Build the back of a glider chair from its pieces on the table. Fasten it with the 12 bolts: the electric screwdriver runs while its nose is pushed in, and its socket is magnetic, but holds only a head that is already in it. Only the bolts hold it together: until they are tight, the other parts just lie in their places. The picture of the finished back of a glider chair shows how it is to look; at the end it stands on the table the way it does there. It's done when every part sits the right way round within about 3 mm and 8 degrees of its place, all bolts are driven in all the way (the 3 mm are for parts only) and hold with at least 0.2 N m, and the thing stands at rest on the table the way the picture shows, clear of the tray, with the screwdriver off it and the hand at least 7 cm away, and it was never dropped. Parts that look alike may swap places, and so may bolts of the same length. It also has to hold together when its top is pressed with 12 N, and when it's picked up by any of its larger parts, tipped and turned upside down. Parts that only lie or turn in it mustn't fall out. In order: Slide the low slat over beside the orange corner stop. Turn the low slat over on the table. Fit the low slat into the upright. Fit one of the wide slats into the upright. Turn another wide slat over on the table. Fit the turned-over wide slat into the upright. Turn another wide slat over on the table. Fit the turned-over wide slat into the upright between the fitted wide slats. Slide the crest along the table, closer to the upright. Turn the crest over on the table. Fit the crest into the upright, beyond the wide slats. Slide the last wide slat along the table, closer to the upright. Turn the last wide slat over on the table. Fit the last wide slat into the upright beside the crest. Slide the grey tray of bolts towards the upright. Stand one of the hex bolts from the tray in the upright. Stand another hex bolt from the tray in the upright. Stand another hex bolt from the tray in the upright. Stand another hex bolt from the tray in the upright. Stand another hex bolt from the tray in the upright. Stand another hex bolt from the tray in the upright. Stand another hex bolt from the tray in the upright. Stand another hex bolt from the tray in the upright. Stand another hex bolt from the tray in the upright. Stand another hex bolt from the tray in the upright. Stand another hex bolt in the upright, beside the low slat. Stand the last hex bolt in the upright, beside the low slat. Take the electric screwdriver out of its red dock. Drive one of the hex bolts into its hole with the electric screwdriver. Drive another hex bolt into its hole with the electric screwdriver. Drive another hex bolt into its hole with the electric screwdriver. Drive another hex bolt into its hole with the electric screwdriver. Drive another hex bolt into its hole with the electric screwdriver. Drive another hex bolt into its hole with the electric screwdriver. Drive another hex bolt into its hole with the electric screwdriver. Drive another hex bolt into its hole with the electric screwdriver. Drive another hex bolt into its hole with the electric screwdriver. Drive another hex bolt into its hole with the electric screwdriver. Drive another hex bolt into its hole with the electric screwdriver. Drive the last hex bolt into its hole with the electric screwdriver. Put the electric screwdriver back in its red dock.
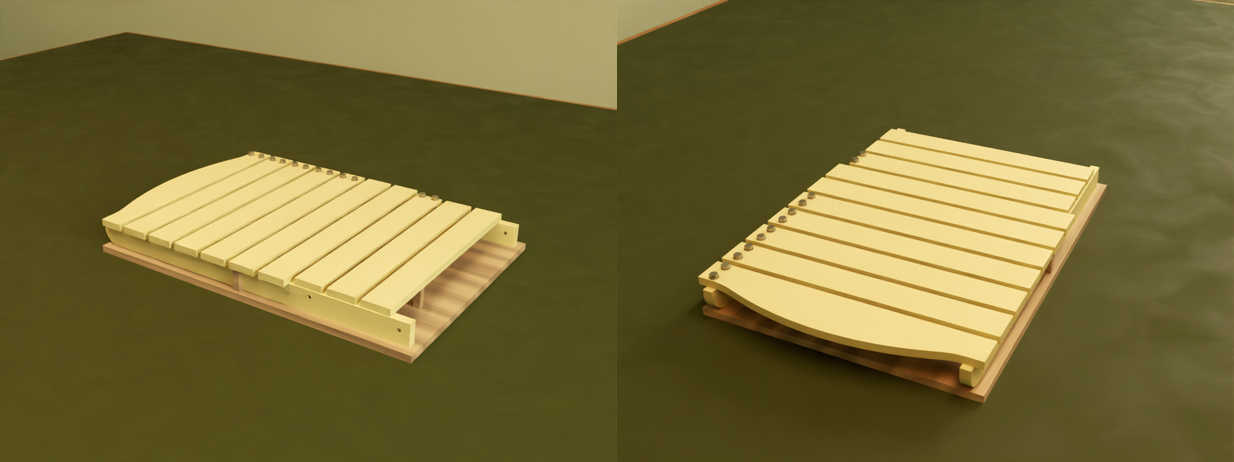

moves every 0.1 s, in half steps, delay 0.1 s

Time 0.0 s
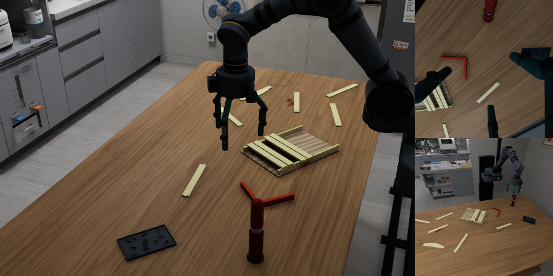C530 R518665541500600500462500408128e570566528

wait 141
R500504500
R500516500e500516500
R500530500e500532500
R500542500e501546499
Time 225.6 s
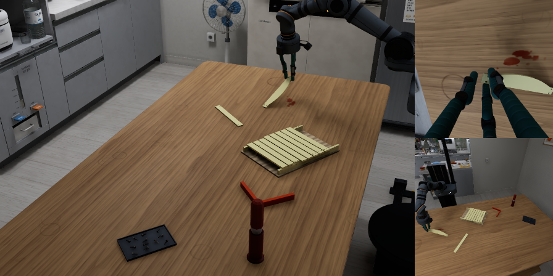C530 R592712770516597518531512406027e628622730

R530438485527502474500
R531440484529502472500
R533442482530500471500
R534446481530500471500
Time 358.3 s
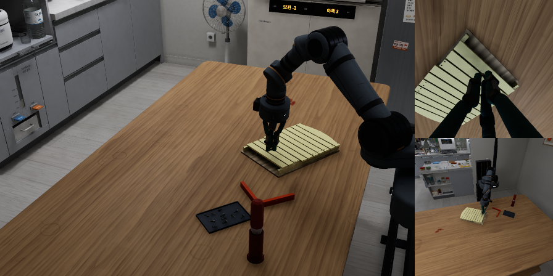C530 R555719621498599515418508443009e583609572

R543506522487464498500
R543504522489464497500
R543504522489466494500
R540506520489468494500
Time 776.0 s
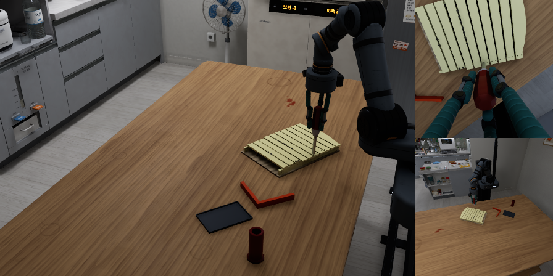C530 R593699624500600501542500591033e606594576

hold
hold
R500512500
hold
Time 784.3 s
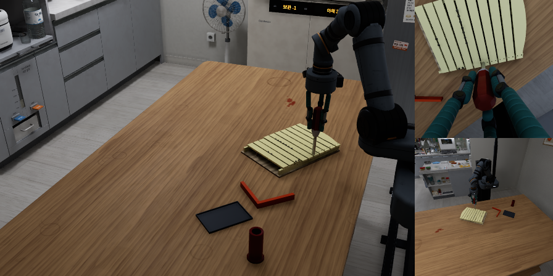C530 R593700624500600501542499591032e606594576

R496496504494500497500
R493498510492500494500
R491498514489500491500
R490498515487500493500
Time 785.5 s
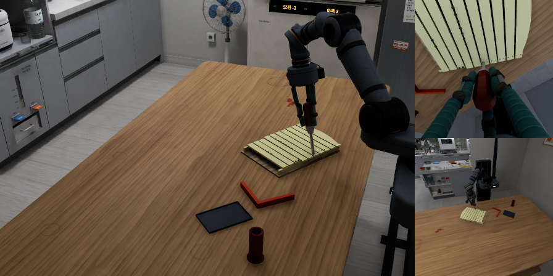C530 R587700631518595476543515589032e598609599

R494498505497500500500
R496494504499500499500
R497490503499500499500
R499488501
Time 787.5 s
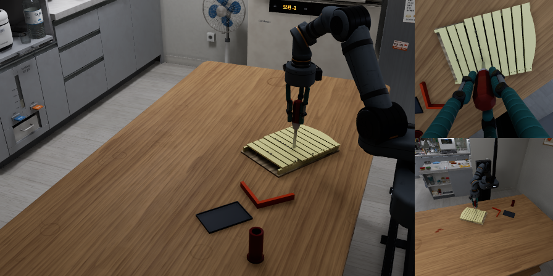C530 R576696631500600501542499591032e599598581

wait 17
R500498503
R498500504
R496500507
R493502510
R493502510
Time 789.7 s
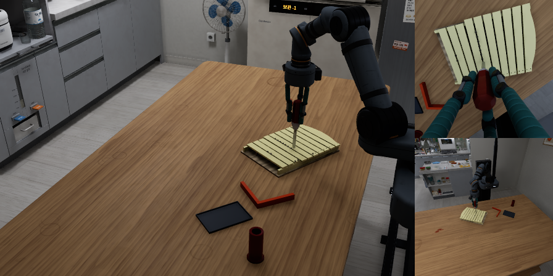C530 R576697632500600501542499591032e598599582

R494502508
R497502506
R497504503
R499504501
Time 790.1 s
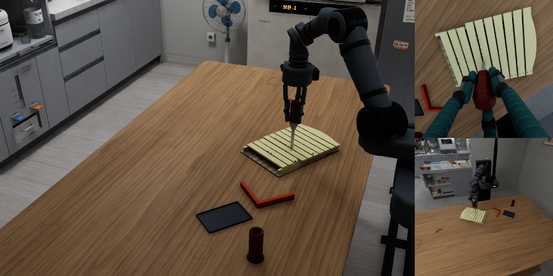C530 R575697634500600501542499591032e597600584

R499504501
R500504500
R500506500
R500504500
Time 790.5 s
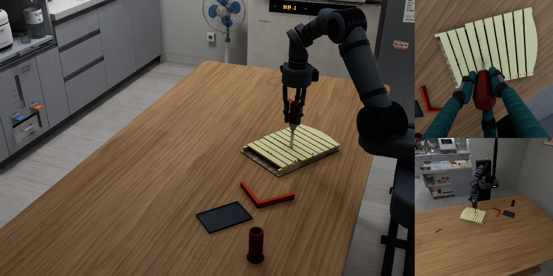C530 R574699634500600501542499591032e597601584

R500506500
R500508500
hold
hold
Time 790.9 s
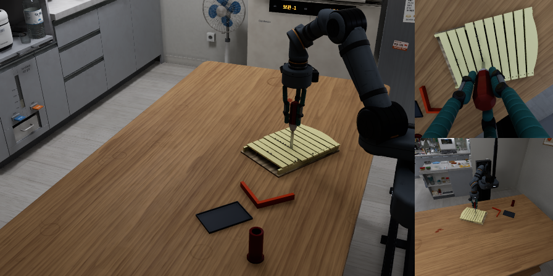C530 R574699634500600501542499591032e597601584

hold
hold
hold
hold
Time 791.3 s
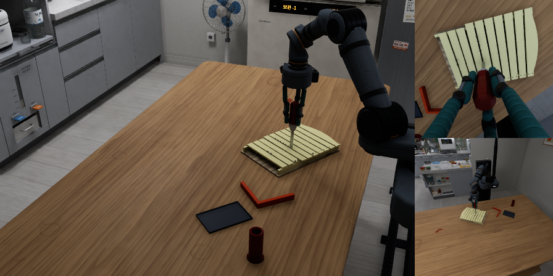C530 R574699634500600502542498591032e597601584

hold
hold
hold
R501504499
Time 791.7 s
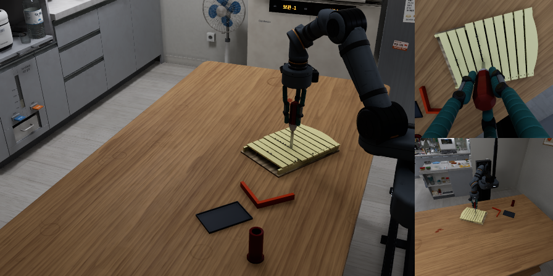C530 R574699634500600502542498591032e597601584

R501500499
R501496499
R501490499
R501480499
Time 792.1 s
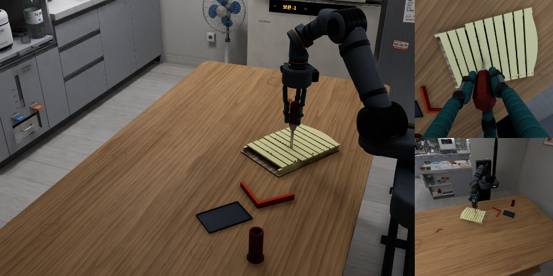C530 R574699634500600502542499591032e597601584

R501474499
R506474497
R513476496
R529480489
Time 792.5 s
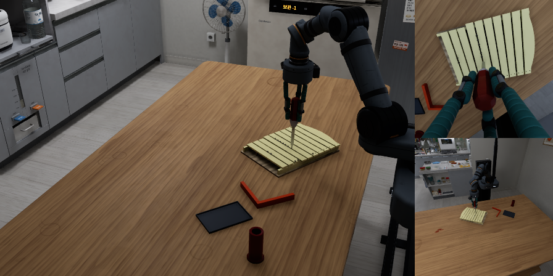C530 R575694634500600502542499591032e598599583

R546486481
R559494478
R566500476499500499500
R559504478
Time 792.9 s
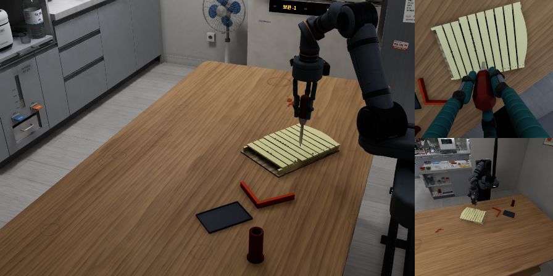C530 R584692630500600502542498591032e603595578

R544506483
R526506489
R511504495500500497500
hold
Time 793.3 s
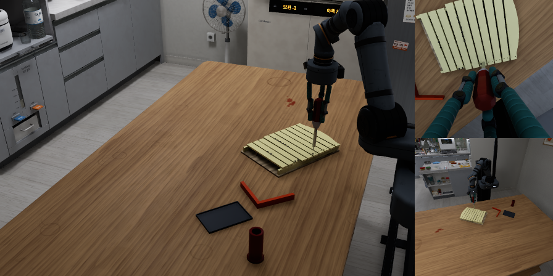C530 R594693627500600501542499591032e608592575

hold
hold
hold
hold
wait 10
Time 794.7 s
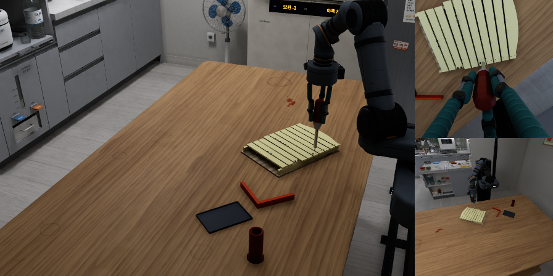C530 R594694626501600501542498591032e608592575

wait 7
R503500500
R504502499
R504504496
R502504496
R502502496
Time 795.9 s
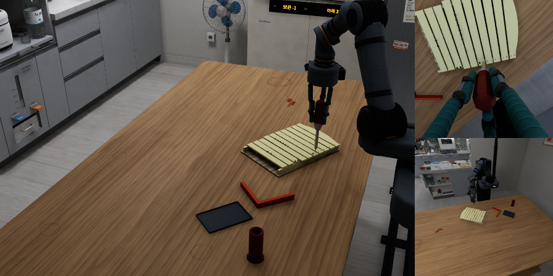C530 R595695626501600501542498591032e608592575

R501502499
R501504501
R500504500
R500502500
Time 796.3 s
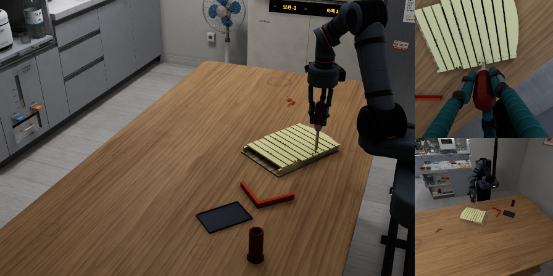C530 R595696626501600501542498591032e608592575

R500498500
hold
hold
hold
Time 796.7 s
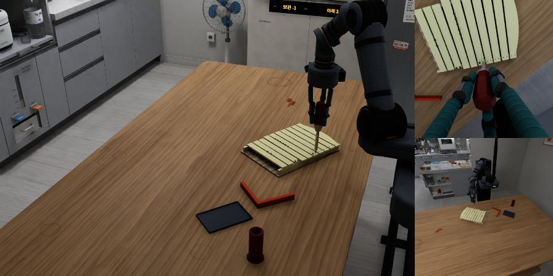C530 R595696626501600501542498591032e608593575

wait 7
R500498497
hold
hold
R500500500
R500502500
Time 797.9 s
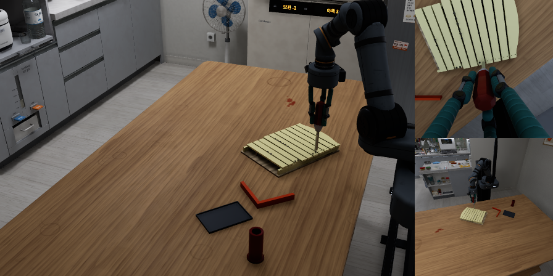C530 R595696626501600501542498591032e608592575

R500502500
R500502500
R501502499
R501502499
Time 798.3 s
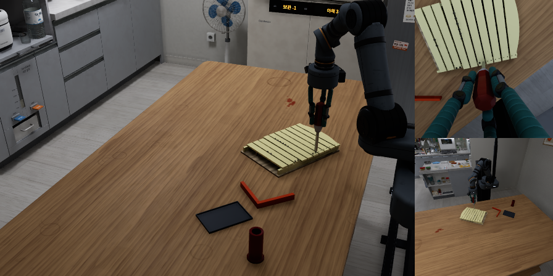C530 R595696626501600501542498591032e608593576

R501502499
R500502500
R500504500
R500504500
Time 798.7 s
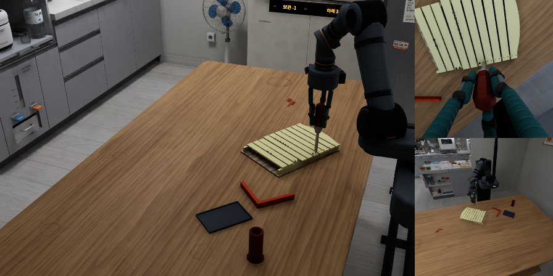C530 R595697626501600501542498591032e607593576

hold
R500498500
hold
hold
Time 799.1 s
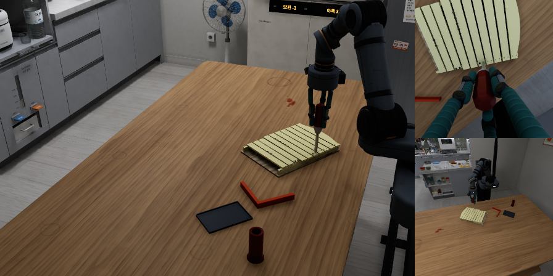C530 R595698626501600501542498591032e607593576

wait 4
R500500500
R503506500
R503510500
R501512501
R500510500
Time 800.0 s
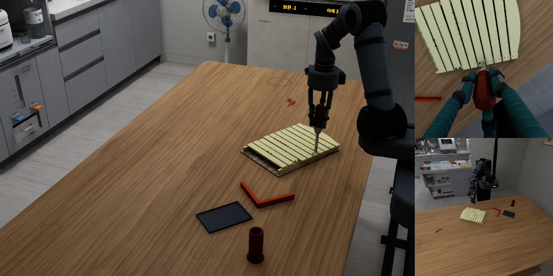C530 R595698626501600501542498591032e607593576

R500510500
hold
R501512501
hold
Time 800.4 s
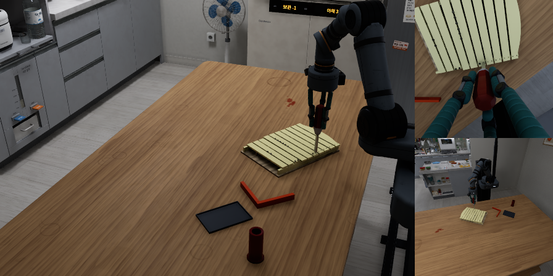C530 R595699626501600501542499591032e607593577

hold
R500512500
hold
hold
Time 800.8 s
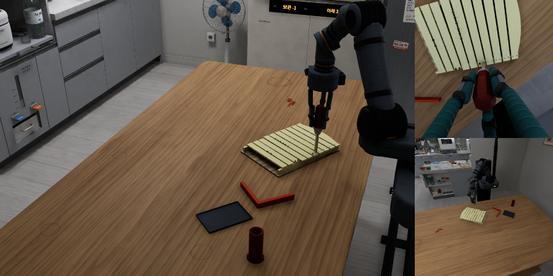C530 R595699626501600501542499591032e607594577

R501514501
hold
hold
R500512500
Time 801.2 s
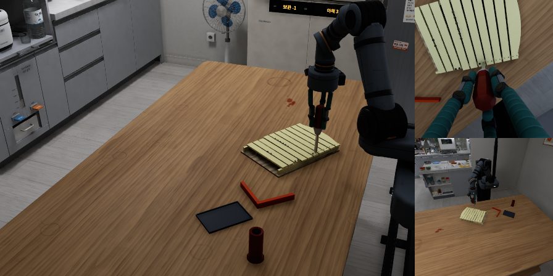C530 R595699626501600501542499591032e607594577

hold
hold
hold
R501514501
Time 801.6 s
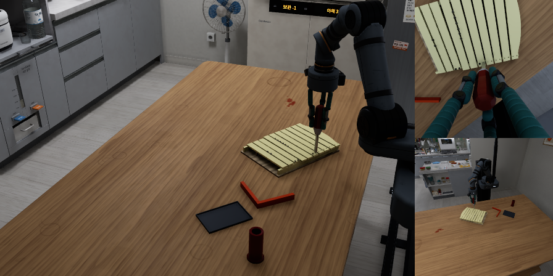C530 R595699626501600501542498591032e607594577

hold
hold
hold
hold
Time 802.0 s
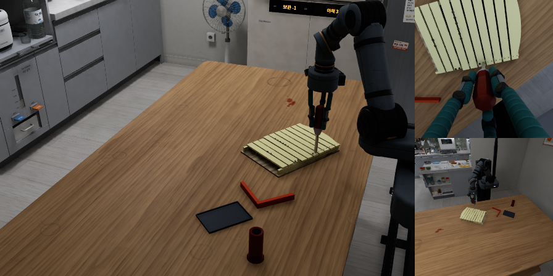C530 R595699626501600501542499591032e607594577

hold
hold
hold
hold
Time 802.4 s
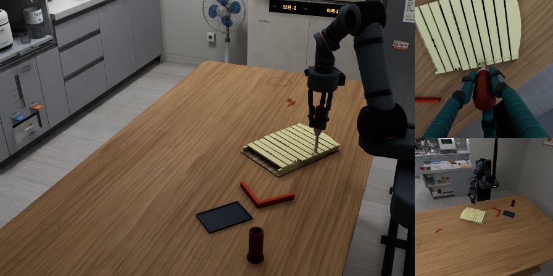C530 R595699626501600501542499591032e607594577

hold
hold
R500514500
hold
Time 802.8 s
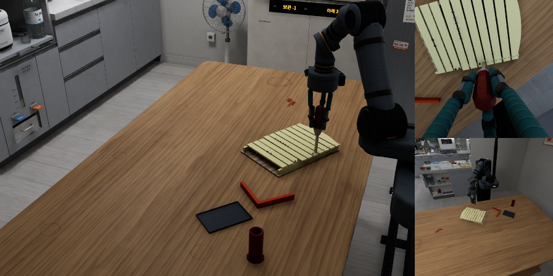C530 R595699626501600501542499591032e607594577

hold
hold
hold
hold
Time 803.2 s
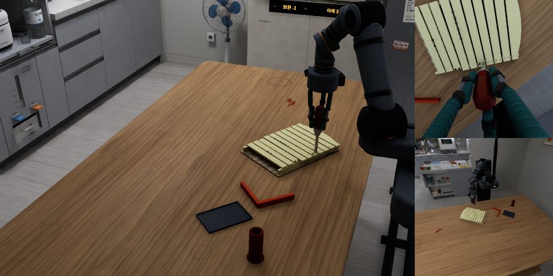C530 R595699626501600501542498591032e607594577

hold
hold
hold
R503514500
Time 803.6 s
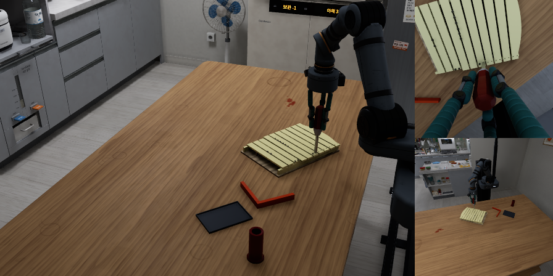C530 R595700626501600501542498591032e607594577

hold
hold
R500512500
hold
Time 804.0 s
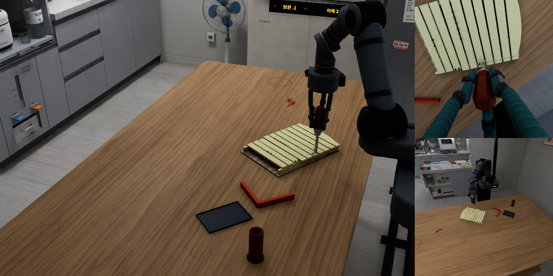C530 R595700626500600501542499591032e607594577

R500514500
hold
hold
R501512501
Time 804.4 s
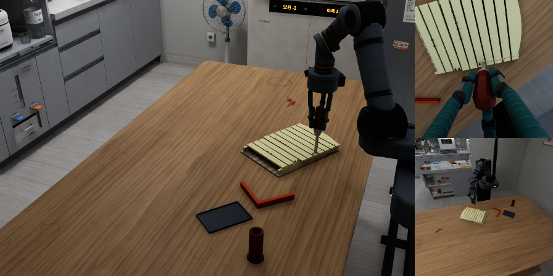C530 R595700626501600501542498591032e607594577

hold
R501514501
hold
hold
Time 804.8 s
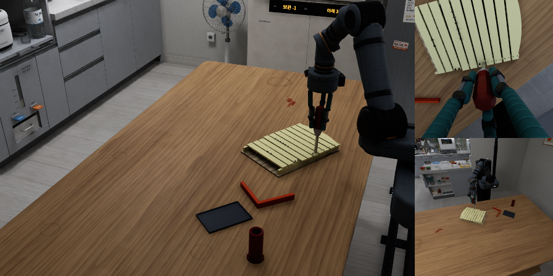C530 R595700626501600501542499591032e607594577

hold
hold
hold
hold
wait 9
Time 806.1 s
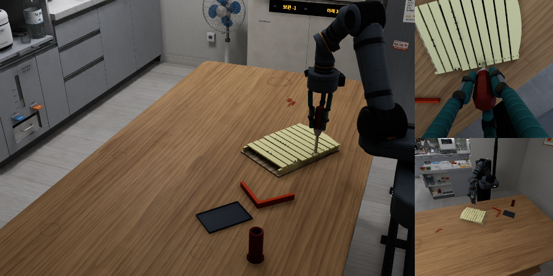C530 R595700626501600501542499591032e607594577

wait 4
R501512499
R503510500
R501506501
R500502503499500499500
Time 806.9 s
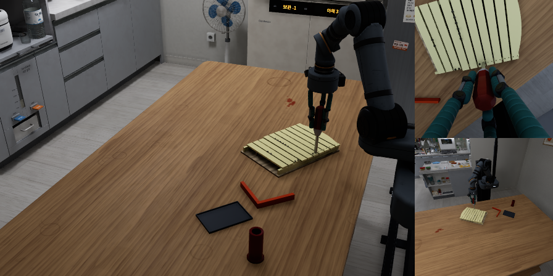C530 R595700626501600501542498591032e607594577

R498498504496500496500
R497498508495500494500
R494500511490500493500
R492502515488502490500
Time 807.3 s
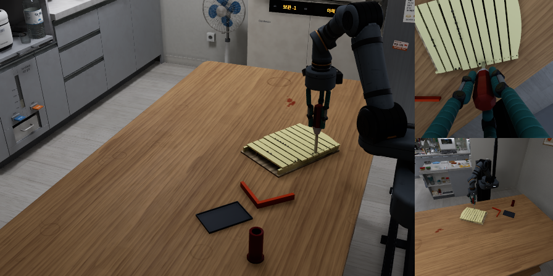C530 R594699627504600497542501591032e606595579

R491502517488500490500
R490502515488500490500
R490502515489500491500
R488504517487500493500
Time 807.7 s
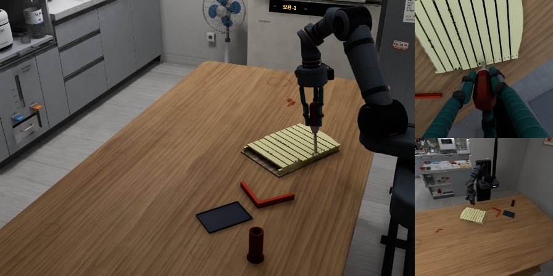C530 R592699630512598486543508590032e602601589

R488504517487500493500
R490504515489500491500
R490502512492500494500
R494500508494500497500
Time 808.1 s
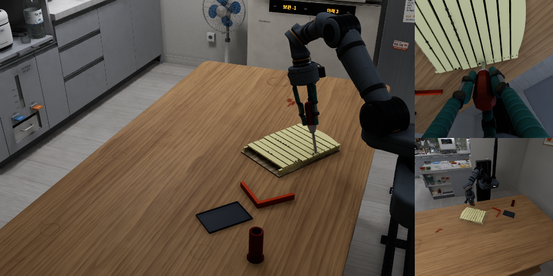C530 R589700633520595475543514589032e598609600

R496498507496500498500
R497496506
R498492504
R498488504500500500500
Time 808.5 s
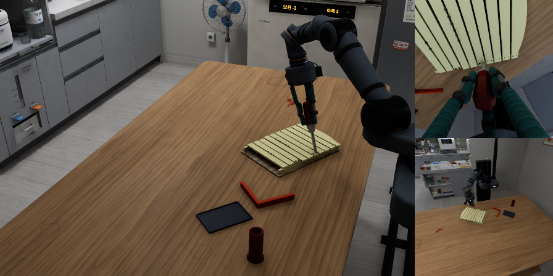C530 R589700635522594473544516589032e597613604

R499486501
R497484500500500500500
R493480498503500503500
R486482497508502506500
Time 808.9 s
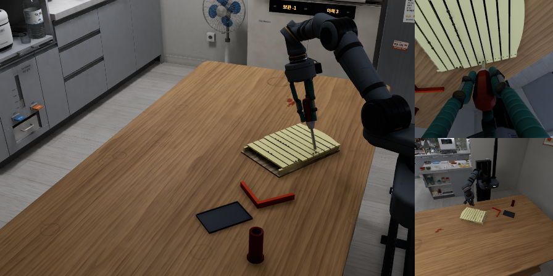C530 R588697635521594473543516589032e598613604

R476486498515502510500
R466492499521500513500
R460496499522498515500
R459496500524500516500
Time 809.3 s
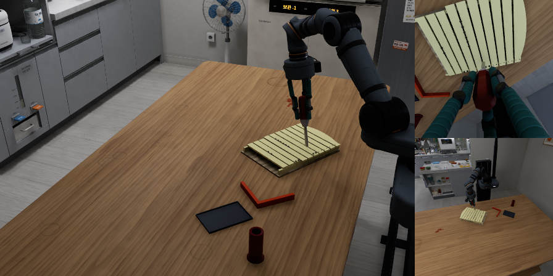C530 R582695635513598485543508590032e598607597

R463498502522500515500
R470500501517500512500
R477504499511500509500
R487504501507500504500
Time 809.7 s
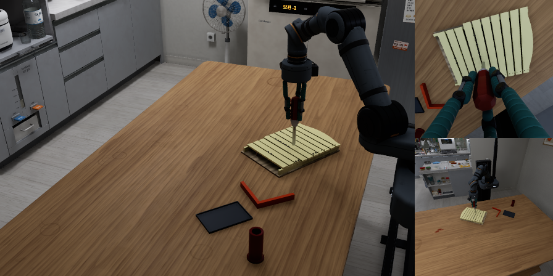C530 R575695635503600499543500590032e597601587

R494504500
R499500499501500501500
hold
R500498500
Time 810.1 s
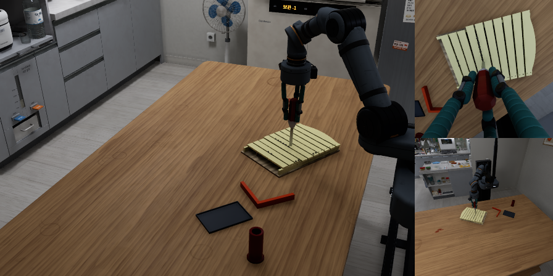C530 R573696635501600501543498590032e597601585

hold
hold
hold
hold
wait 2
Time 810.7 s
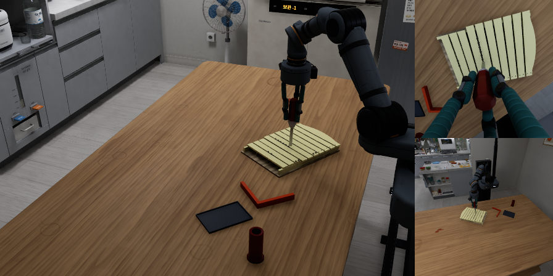C530 R573696635501600501543498590032e597601585

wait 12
R500498500
R499500501
R497500506
R496502507
R496502507
R496504507
